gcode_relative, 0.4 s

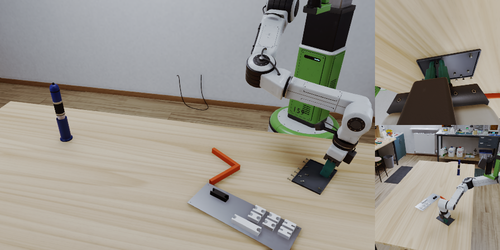R 625 453 19, 2 -18 -98, 99 14 0, 11. Base. Camera 1517 776 721, -56 -64 -53, -75 66 0

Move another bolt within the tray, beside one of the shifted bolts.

G91 G1 X1.5 Y-1.1 Z13.6 A0.2 B0.2 C2.2 S15.3
